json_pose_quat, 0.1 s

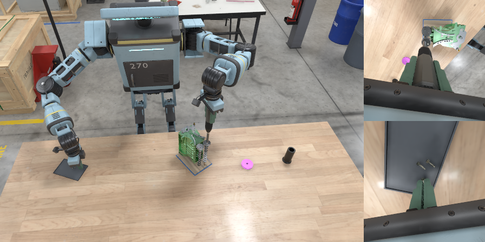R 489 -385 15, 0 1 -100, -100 -7 0, 2. L 542 261 370, 0 0 -100, -94 -35 0, 31. Base. Camera 1338 77 1191, -69 6 -72, 9 100 0
{"right": {"position": [0.489, -0.385, 0.015], "rotation": [0.002, -0.732, 0.681, 0.003], "gripper": 0.002}, "left": {"position": [0.542, 0.261, 0.370], "rotation": [0.000, 0.820, -0.572, 0.002], "gripper": 0.031}, "base": [0.000, 0.000, 0.000]}

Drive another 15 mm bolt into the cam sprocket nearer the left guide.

{"right": {"position": [0.490, -0.385, 0.014], "rotation": [0.002, -0.732, 0.681, 0.004], "gripper": 0.000}, "left": {"position": [0.542, 0.261, 0.365], "gripper": 0.000}}
